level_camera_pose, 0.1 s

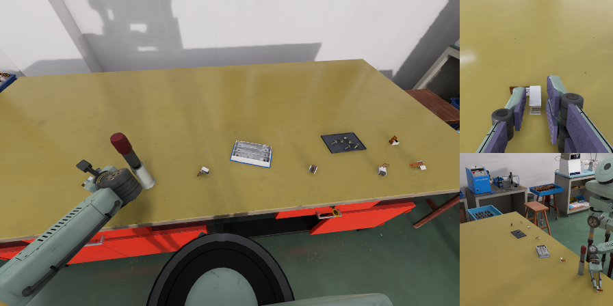R -456 523 316, -78 50 38, 43 -2 90, 22. Base. Camera 554, 0 77 63, 100 0 0
R386631329422550538543498590022 B500500500

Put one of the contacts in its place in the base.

R386631329423550538543498590000
